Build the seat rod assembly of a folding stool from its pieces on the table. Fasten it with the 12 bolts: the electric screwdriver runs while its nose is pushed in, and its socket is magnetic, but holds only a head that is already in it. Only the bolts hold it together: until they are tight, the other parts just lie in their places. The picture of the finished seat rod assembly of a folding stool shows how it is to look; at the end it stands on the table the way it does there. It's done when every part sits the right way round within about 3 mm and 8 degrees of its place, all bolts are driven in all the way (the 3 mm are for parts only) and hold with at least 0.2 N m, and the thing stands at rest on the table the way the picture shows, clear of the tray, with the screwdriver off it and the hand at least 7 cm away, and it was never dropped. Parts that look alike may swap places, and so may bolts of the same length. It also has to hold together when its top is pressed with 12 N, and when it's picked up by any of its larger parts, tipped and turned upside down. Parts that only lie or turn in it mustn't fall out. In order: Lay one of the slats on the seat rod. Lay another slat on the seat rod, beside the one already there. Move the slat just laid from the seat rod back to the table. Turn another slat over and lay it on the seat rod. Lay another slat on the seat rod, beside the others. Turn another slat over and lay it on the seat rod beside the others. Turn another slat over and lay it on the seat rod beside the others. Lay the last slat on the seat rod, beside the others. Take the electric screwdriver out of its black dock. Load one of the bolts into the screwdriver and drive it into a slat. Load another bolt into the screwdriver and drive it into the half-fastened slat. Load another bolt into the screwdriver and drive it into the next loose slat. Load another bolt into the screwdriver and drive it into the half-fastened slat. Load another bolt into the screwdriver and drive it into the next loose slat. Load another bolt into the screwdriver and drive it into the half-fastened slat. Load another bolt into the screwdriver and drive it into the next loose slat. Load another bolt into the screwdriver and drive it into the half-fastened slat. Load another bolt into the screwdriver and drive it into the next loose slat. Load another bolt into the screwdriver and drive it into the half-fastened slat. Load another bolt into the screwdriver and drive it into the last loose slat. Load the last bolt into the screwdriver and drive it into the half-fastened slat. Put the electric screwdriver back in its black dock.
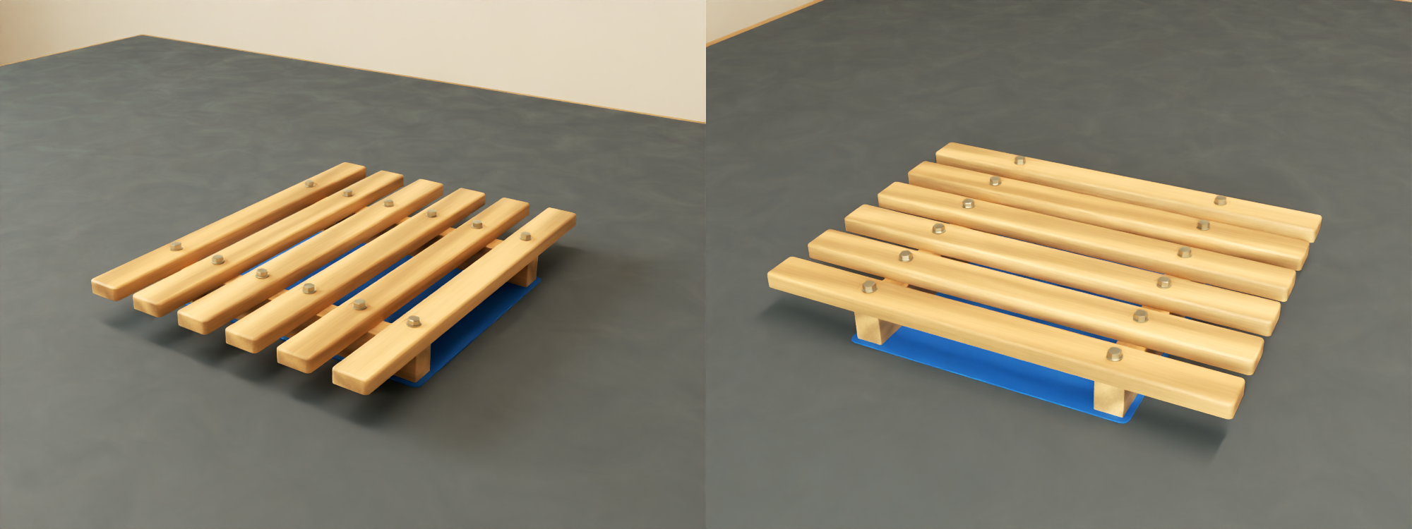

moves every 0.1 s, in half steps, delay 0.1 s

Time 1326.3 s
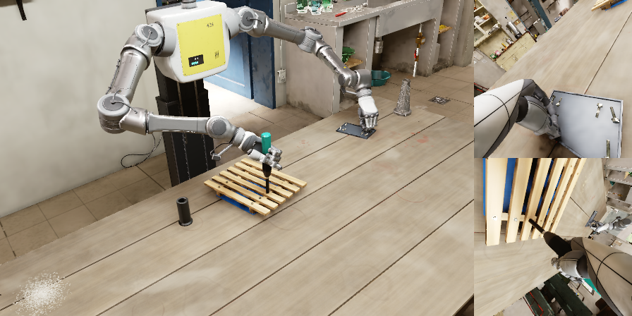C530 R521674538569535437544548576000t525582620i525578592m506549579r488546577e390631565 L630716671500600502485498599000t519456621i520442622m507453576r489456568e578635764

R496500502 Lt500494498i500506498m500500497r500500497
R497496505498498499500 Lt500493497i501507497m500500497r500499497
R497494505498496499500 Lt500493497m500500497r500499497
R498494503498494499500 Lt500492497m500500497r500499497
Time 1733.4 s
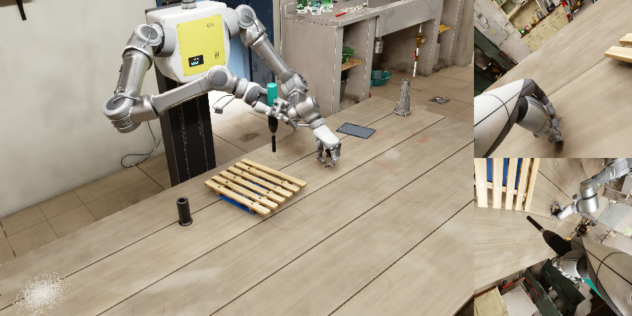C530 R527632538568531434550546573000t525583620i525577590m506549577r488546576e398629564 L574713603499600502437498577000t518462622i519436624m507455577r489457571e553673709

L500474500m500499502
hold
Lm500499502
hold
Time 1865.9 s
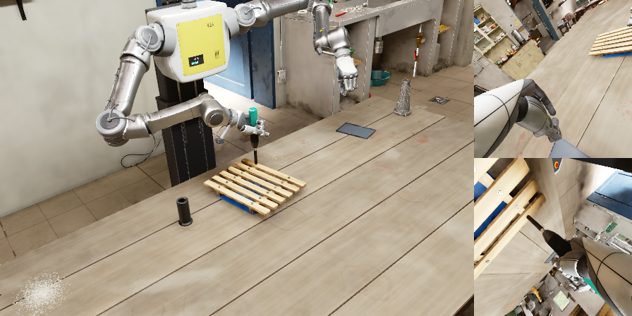C530 R518672594594530483502546589000t525583619i525577589m506549577r488546576e383648575 L602666660500600502482498598000t518461623i519438624m507453580r489456571e583588768

R493494503
R494492498
R498492499
R499492502
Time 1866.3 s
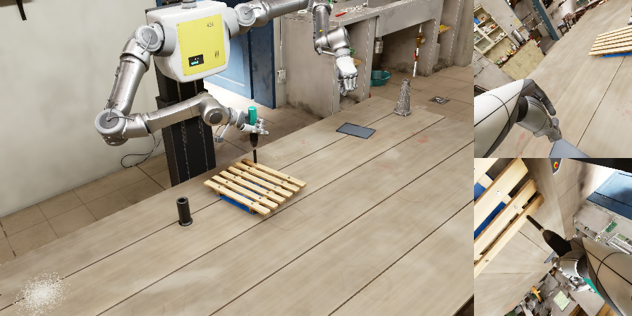C530 R517670594594530483502546589000t525583619i525577589m506549577r488546576e382648575 L602666660500600502482498598000t518461623i519438624m507453580r489456571e583588768

hold
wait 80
R497496501
R497482501
R496466500
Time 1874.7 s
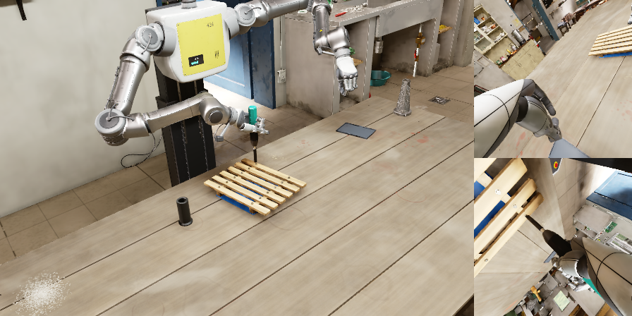C530 R518670594594530483502546589000t525583619i525577589m506549577r488546576e383648575 L602666660500600502482498598000t518461623i519438624m507453580r489456571e583588768

R488444492502502501500
R476430482502506501500
R458442459500514500500
R442468439500520500500
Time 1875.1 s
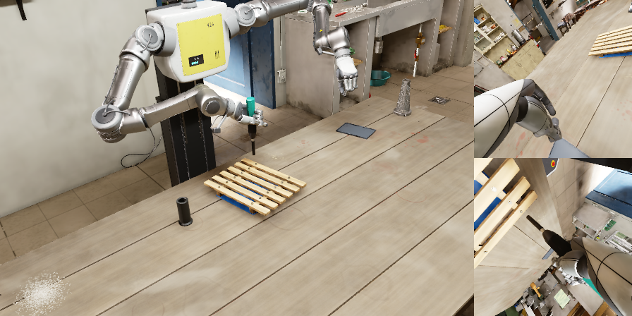C530 R515659592593530481504545589000t525583619i525577589m506549577r488546576e381642572 L602666660500600502482498598000t518461623i519438624m507453580r489456571e583588768

R432482428500524500500
R431488427500524500500e429478518
R431492430499524502500
R433494431499524502500
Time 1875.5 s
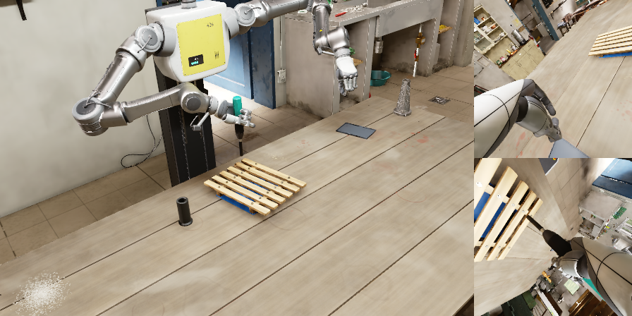C530 R504655579590530468517545587000t525583619i525577589m506549577r488546576e365635574 L601666660500600502482498598000t518461623i519438624m507453580r489456571e583588768

R433492431500526500500
R430490431502526501500
R430488431500526500500
R432486432500524500500
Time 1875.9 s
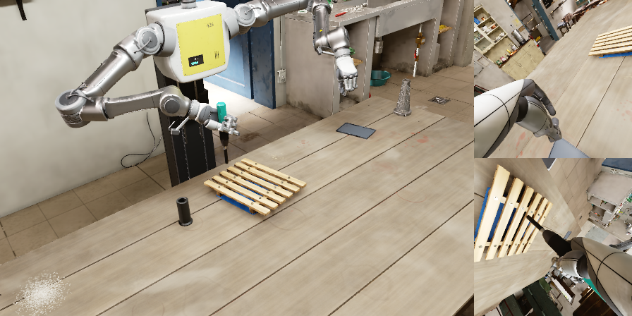C530 R487653561581530450534545582000t525583619i525577589m506549577r488546576e351628579 L601666660500600502482498598000t518461623i519438624m507453580r489456571e583588768

R433486431500524500500e459476523
R435486427499526502500
R435486427499526502500
R434486429500526500500
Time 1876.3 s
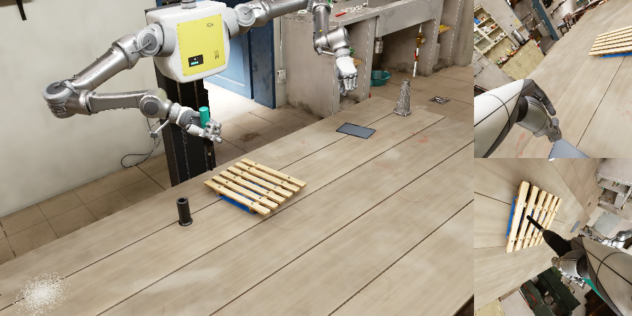C530 R474651547573530438546545576000t525583619i525577589m506549577r488546576e341621585 L601666660500600502482498598000t518461623i519438624m507453580r489456571e583588768

R433488431500526500500m500500496
R431488430502526501500
R434486429500526500500
R438488429499524502500e490502512
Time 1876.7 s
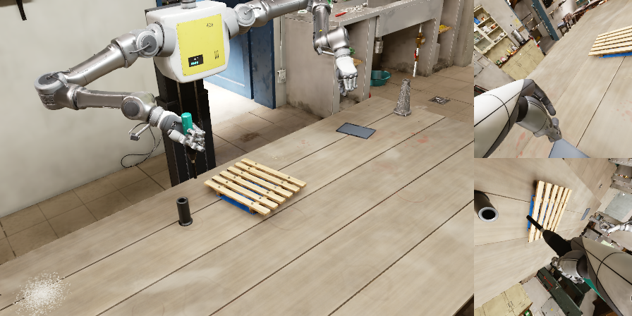C530 R460649530560530426560546566000t525583619i525577589m506549577r488546576e335615589 L601666660500600502482498598000t518461623i519438624m507453580r489456571e583588768

R448502440499522502500
R460520458500518500500
R476530478
R492528495
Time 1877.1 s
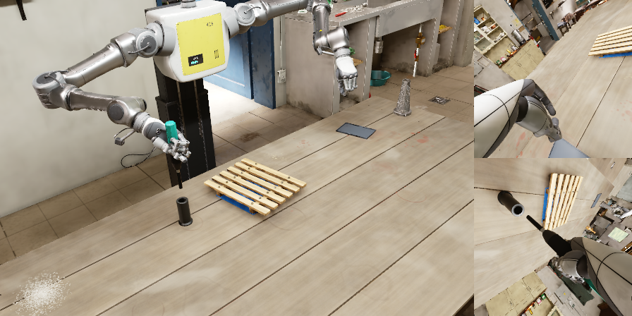C530 R447648515547529417569546555000t525583619i525577589m506549577r488546576e333617592 L601666660500600502482498598000t518461623i519438624m507453580r489456571e583588768

R498518503502502501500
hold
hold
hold
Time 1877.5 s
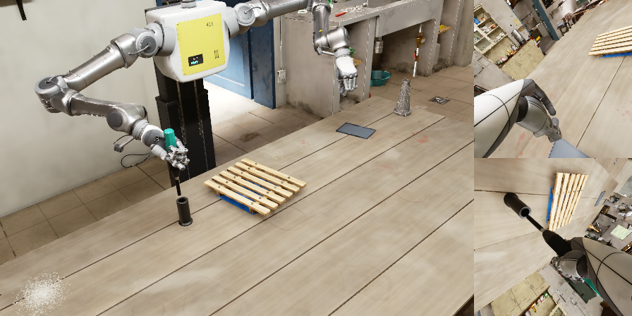C530 R445654513544529415571546553000t525583619i525577589m506549577r488546576e333620592 L601666660500600502482498598000t518461623i519438624m507453580r489456571e583588768

hold
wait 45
R500502504
R501516506501500498500
R501532506
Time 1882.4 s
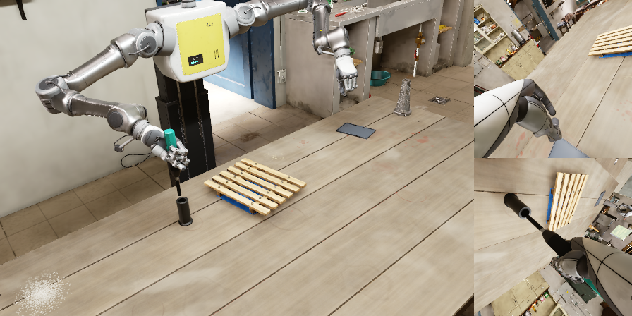C530 R445654514544530415571546553000t525583619i525577589m506549577r488546576e333621592 L601666660500600502482498598000t518461623i519438624m507453580r489456571e583588768

R500544504
R500548504
R500552504500500500500
R501550503
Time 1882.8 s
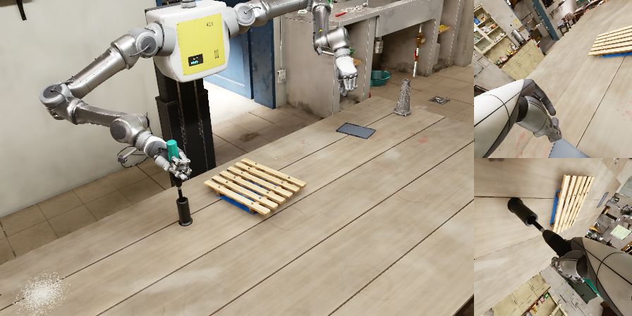C530 R445663514545529415571545553000t525583619i525577589m506549577r488546576e334628594 L601666660500600502482498598000t518461623i519438624m507453580r489456571e583588768

R499544502
R497534501
R498524503
R498516503
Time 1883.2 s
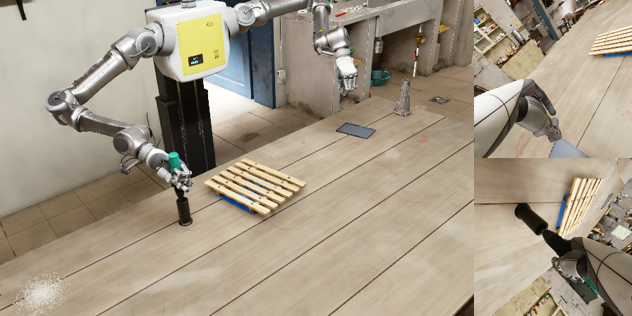C530 R445675514545529415572546553000t525583619i525577589m506549577r488546576e336634596 L601666660500600502482498598000t518461623i519438624m507453580r489456571e583588768

R499516502
R499516502
R501514503e504516500
R498516503500500500500t502509493i500497498m499500497r500500497
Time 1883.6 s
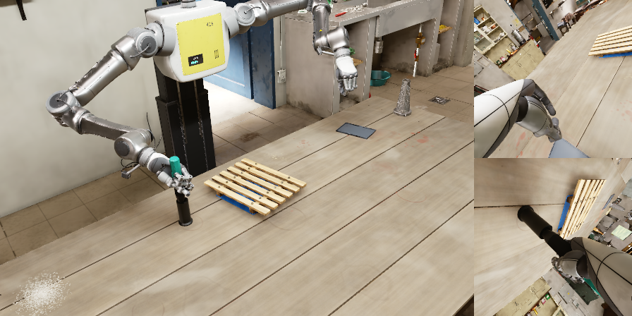C530 R445678514544529415571546553000t525583619i525577589m506549577r488546576e337636596 L601666660500600502482498598000t518461623i519438624m507453580r489456571e583588768

Ri500498506m499504513r500502508
Ri500502515m499521531r499522530
Ri500507521m500536538r498536536
Rt503512491i500508519m500534528r499530525
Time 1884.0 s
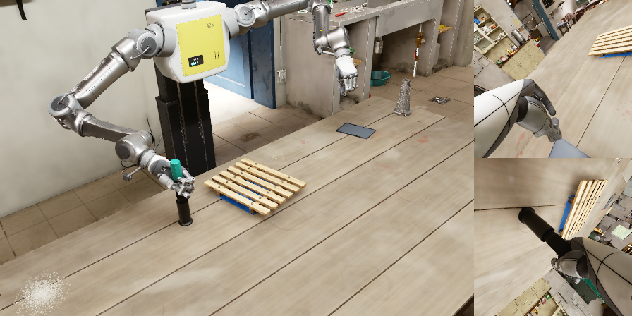C530 R446680514544528415572545553000t525580622i525578596m505559599r487555596e337639597 L601666660500600502482498598000t518461623i519438624m507453580r489456571e583588768

Rt503514489i500507513m500520512r499516509
R499498502t504518486i500505509m500511504r500509502
Rt505519485i500504508m500506502
Rt505521483i500503507
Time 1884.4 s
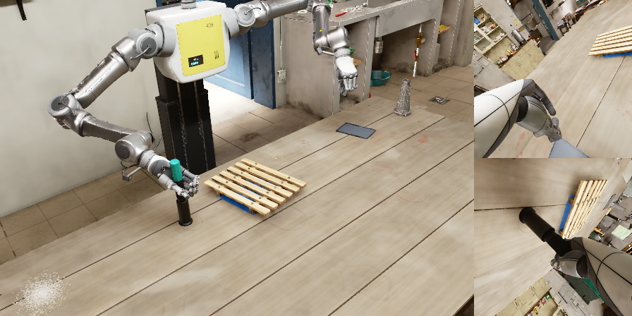C530 R445680514544528415572545553000t524579623i525588611m505587619r486580613e337639597 L601666660500600502482498598000t518461623i519438624m507453580r489456571e583588768

Rt505521482i500499504
Rt505521481
Rt506522479i501495502
Rt506523477i501494501
Rt506524476i501492501
Rt506525474i500491500
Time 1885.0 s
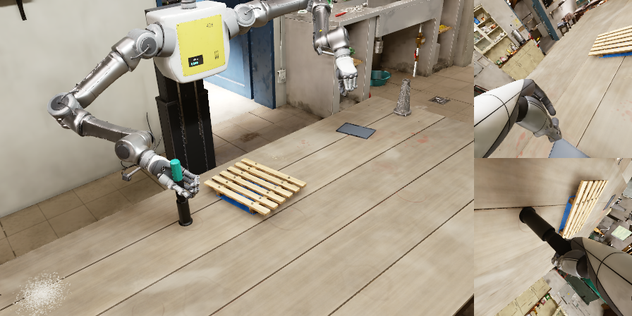C530 R446680514545528415571546553000t525584619i526595617m505591620r486585614e337638596 L601666660500600502482498598000t518461623i519438624m507453580r489456571e583588768

Rt507525473i500489499
Rt507526472i500488499
Rt502508493i499493497
Rt497485509i499505502m500507501r500503502
Rt488440519i500525503m500521501r500516505
Rt483399507i500539500m501539497r501536503
Rt484396489i500537494m501538494r502546497
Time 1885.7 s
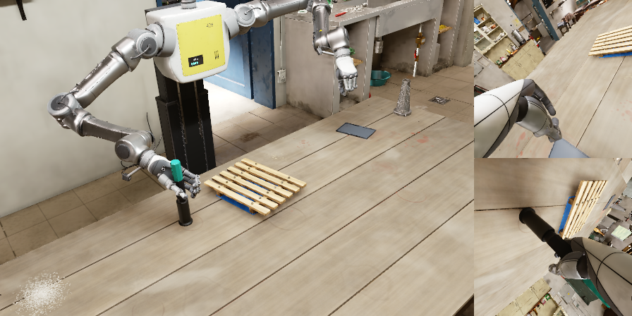C530 R445680514545528415572546553039t519552634i525610620m505605622r486595618e337638597 L601666660500600502482498598000t518461623i519438624m507453580r489456571e583588768

Rt491430479r503536492
Rt496466482i500511495m501516493r502519492
Rr501511493
Rm500505497r500507496
